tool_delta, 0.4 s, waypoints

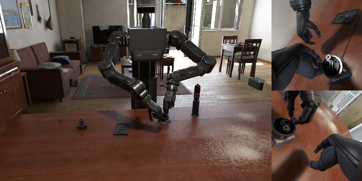R 99 515 982, 0 100 0, 96 0 -26, 15, tips 12 20 104, 13 59 105, 5 37 62, -8 34 55, -18 33 50. L 175 505 1076, 2 100 -3, 41 2 91, 11, tips 13 -26 104, 20 -51 105, 5 -50 105, -8 -35 50, -18 -35 45. Base. Camera 582, 0 33 94, 100 1 0

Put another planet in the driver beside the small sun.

R500500500500500500501t500500500i500500500m500500500r500499499l500501499 L500500503501499496489t501495498i500504499m500503499r500501500l501501500 B500500500
